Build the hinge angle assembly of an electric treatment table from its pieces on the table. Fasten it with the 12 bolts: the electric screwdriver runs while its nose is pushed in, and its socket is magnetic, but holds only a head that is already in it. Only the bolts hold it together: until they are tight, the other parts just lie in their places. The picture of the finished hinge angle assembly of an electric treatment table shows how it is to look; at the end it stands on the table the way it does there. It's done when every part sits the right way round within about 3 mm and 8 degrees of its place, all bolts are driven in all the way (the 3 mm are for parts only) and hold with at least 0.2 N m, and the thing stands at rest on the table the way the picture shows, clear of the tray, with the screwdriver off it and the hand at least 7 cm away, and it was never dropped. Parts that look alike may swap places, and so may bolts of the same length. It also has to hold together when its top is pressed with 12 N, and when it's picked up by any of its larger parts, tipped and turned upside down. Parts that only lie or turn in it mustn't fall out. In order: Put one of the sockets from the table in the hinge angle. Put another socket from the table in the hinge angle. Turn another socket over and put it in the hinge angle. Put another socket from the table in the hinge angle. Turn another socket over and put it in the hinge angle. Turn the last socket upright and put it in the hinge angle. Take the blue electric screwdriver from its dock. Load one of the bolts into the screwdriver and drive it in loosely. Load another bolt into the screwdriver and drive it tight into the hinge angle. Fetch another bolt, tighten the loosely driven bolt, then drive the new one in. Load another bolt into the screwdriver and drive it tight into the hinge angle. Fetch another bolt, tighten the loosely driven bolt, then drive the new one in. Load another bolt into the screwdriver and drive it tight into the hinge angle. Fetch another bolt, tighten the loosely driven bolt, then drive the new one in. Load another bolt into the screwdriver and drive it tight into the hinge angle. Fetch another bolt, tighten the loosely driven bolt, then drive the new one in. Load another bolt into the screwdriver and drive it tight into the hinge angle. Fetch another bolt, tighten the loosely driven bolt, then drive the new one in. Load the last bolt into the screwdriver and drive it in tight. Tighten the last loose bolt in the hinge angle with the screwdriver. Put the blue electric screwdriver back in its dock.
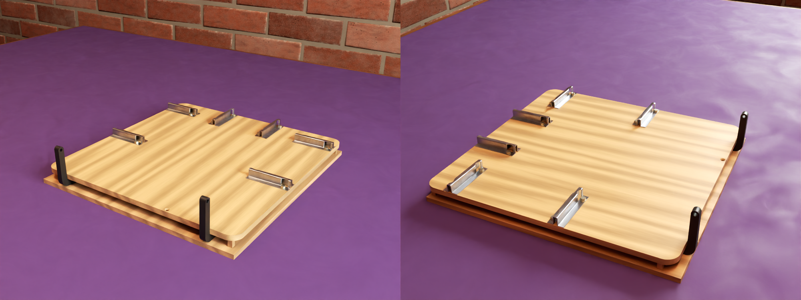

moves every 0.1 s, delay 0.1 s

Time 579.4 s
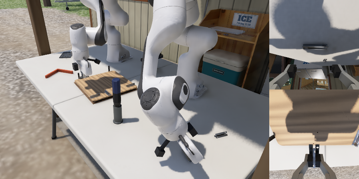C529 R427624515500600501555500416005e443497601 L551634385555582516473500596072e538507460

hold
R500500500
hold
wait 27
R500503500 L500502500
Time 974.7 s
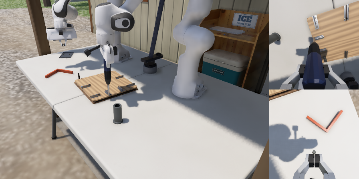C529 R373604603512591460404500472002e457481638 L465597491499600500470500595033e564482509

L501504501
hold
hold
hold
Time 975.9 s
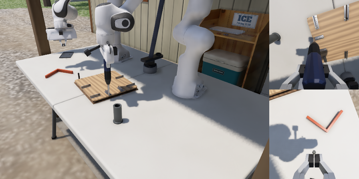C529 R373604603512591460404500472002e457481638 L465597491499600500470500595033e563482509

L499495500501493499500
L499484500500493500500
L499476502500494500500
L496480510
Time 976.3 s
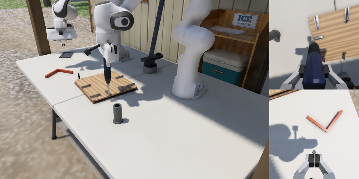C529 R373604603512591460404500472002e457481638 L465595491500600500463500593033e565481509

L494495520
L493504524
L494504522
L496504515
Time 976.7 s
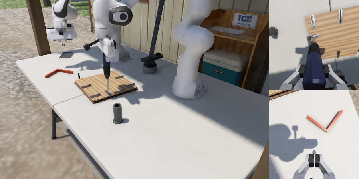C529 R373604603512591460404500472002e457481638 L463591497500600500460500592033e566481511

L498504508
L499504502
L499504499
R500500499 L499503499
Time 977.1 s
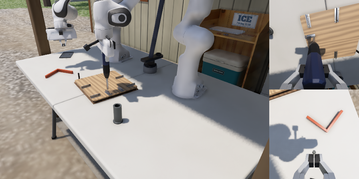C529 R373604603512591460404500472002e457481638 L462593502500600500460500592033e564482511

L499502499
L499501499
L500501499
hold
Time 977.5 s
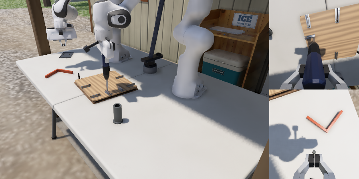C529 R373604603512591460404500472002e457481638 L461595501500600500460500592033e563482510

hold
hold
L500500500
hold
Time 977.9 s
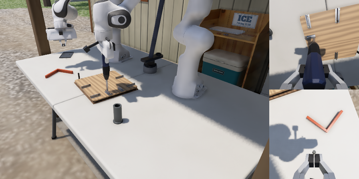C529 R373604603512591460404500472002e457481638 L462595501499600500460499592033e563482510

hold
hold
hold
hold
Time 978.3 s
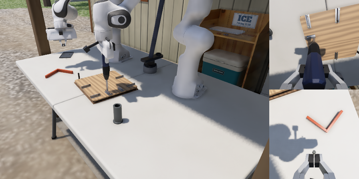C529 R373604603512591460404500472002e457481638 L461595501499600500460500592033e563482510

hold
hold
hold
hold
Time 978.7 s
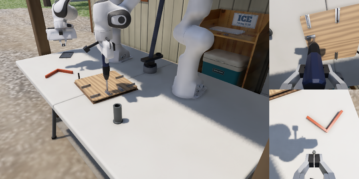C529 R373604603512591460404500472002e457481638 L462595501499600500460500592033e563482510

hold
hold
hold
hold
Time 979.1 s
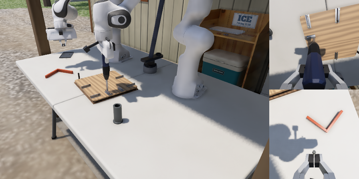C529 R373604603512591460404500472002e457481638 L462595501499600500460500592033e563482510

hold
hold
hold
hold
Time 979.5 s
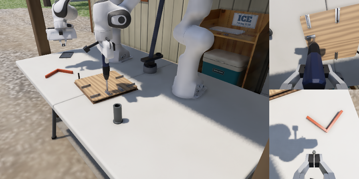C529 R373604603512591460404500472002e457481638 L462595501499600500460499592033e563482510

hold
hold
hold
hold
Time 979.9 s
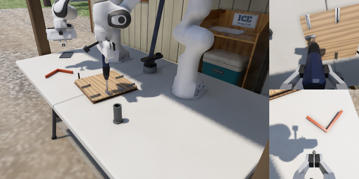C529 R373604603512591460404500472002e457481638 L462595501499600500460499592033e563482510

hold
hold
hold
hold
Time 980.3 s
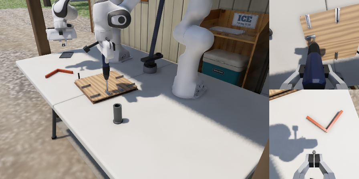C529 R373604603512591460404500472002e457481638 L462595501499600500460500592033e563482510

hold
hold
hold
hold
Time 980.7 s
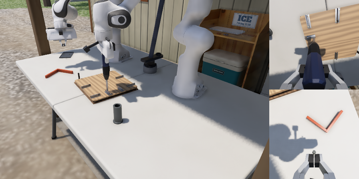C529 R373604603512591460404500472002e457481638 L462595501499600500460500592033e563482510

hold
hold
hold
hold
